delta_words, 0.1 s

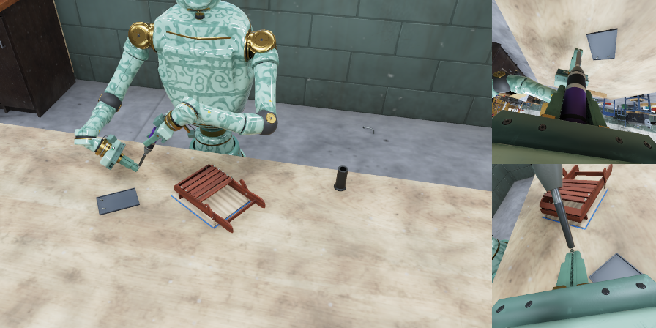R -422 1118 1303, 79 60 -11, -14 0 -99, 2. L -350 979 1292, -74 66 10, -14 0 -99, 32. Base. Camera 1214, 0 65 76, 100 0 0

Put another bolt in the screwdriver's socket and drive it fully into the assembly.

R right 2 up 3 close 2 L up 1 tipaway 0 close 31
